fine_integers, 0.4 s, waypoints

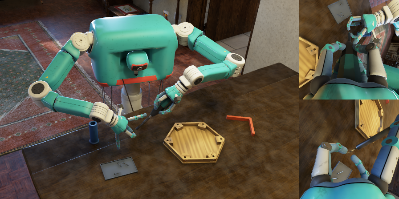R 435 -100 102, 0 71 -71, 98 13 13, 16, tips 0 -15 111, 101 0 103, 0 15 111, -96 0 109. L 431 17 221, 0 -70 -71, 36 -66 65, 26, tips 0 20 121, 19 0 122, 0 -20 122, -20 0 122. Base. Camera 1527 -386 1104, -77 25 -58, 28 96 4
43532,-9955,10156,-16123,-19417,-8054,1627,0,-1458,11115,10132,0,10340,0,1509,11101,-9561,0,10901,43114,1684,22061,23307,4396,-1812,2632,0,1989,12144,1947,0,12200,0,-1984,12236,-2004,0,12223,0,0,0

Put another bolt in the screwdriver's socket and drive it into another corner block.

43465,-11553,10198,-15795,-19778,-8196,1110,0,-1102,10914,9601,0,10874,0,1053,10851,-9458,0,11003,43070,5441,25937,23355,4339,-1830,1131,0,-724,10433,-2057,-300,8894,0,2213,8434,2096,-300,8722,1,-2,2
